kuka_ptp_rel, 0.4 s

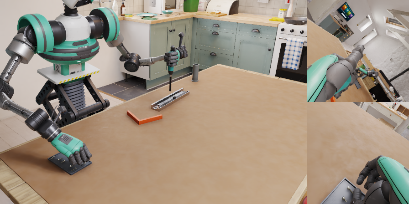R joints 22 49 -12 83 76 -52 -19, 558 -352 22, 5 24 -97, 95 29 12, 1, tips 17 35 106, 18 59 108, 6 43 74, -10 41 66, -22 39 60. L joints 10 31 26 97 123 -95 22, 398 285 272, -39 -92 3, -92 39 -3, 0, tips 65 -95 79, 22 -47 82, 5 -45 82, -11 -39 79, -29 -51 78. Torso joints 236. Base. Camera 1334 -843 658, -60 69 -41, 75 66 1

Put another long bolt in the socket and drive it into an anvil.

R: PTP_REL {A1 -0.37, A2 -0.64, A3 -0.33, A4 -0.32, A5 -0.42, A6 0.78, A7 -0.30}
R: GRIP(1.0)
